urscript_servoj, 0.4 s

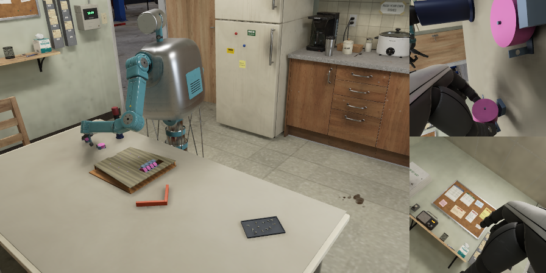R joints -2 44 -8 119 -51 -25 89, 537 -330 256, 88 0 -48, 48 0 88, 72, tips 15 -13 123, 15 105 124, 6 44 74. L joints -15 35 12 99 98 -55 -145, 403 342 37, 80 -8 -59, 10 99 0, 22, tips 15 -21 124, 15 -69 126, 7 -45 63. Torso joints 322. Base. Camera -1028 1735 899, 39 -82 -43, -91 -42 -3
servoj([-0.0334, 0.7709, -0.1361, 2.0821, -0.8849, -0.4397, 1.5612]) # right
rq_move(63) # right
set_thumb([0.015, -0.013, 0.123]) # right
set_index([0.015, 0.105, 0.124]) # right
set_middle([0.006, 0.044, 0.074]) # right
servoj([-0.2667, 0.6114, 0.2171, 1.7212, 1.7033, -0.9619, -2.5247]) # left
rq_move(198) # left
set_thumb([0.015, -0.021, 0.124]) # left
set_index([0.015, -0.069, 0.126]) # left
set_middle([0.007, -0.045, 0.063]) # left
set_torso([0.322])
set_base([0.000, 0.000, 0.0000])

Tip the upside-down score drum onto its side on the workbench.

set_index([0.016, 0.106, 0.124]) # right
set_middle([0.007, 0.044, 0.074]) # right
servoj([-0.2558, 0.6751, 0.1960, 1.7591, 1.6607, -0.9651, -2.3197]) # left
rq_move(239) # left
set_thumb([0.016, -0.033, 0.122]) # left
set_index([0.017, -0.056, 0.122]) # left
set_middle([0.007, -0.044, 0.063]) # left
